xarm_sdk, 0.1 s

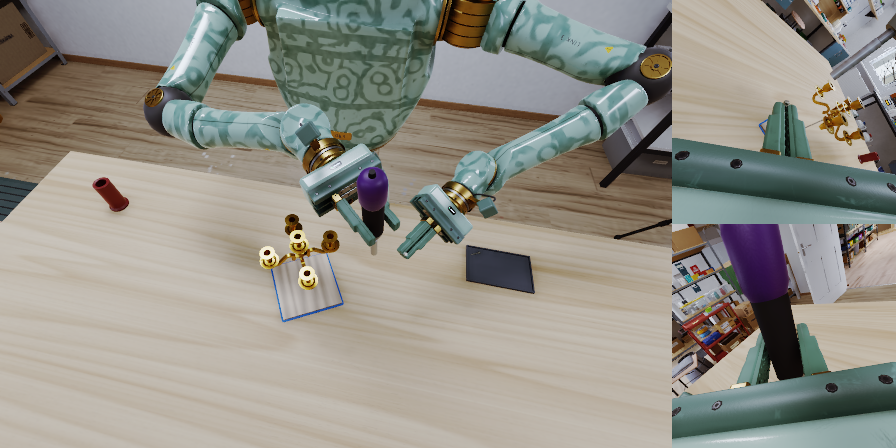R 574 138 326, 71 70 -6, 68 -71 -17, 29. L 501 195 165, 77 -56 -30, -35 -77 54, 2. Base. Camera 827 131 690, -56 -12 -82, -21 98 0
right.set_servo_cartesian([574.1, 137.7, 326.2, -109.7, -79.6, -26.3])
right.set_gripper_position(226)
left.set_servo_cartesian([500.9, 195.5, 165.3, 118.8, -52.2, 30.7])
left.set_gripper_position(14)
base.move(0.0, 0.0, 0.0)

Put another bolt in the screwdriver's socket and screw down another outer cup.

right.set_servo_cartesian([574.0, 137.8, 326.4, -109.8, -79.6, -26.2])
right.set_gripper_position(11)
left.set_servo_cartesian([506.9, 179.1, 174.4, 121.5, -64.9, 29.4])
left.set_gripper_position(22)
base.move(0.0, 0.1, 0.0)
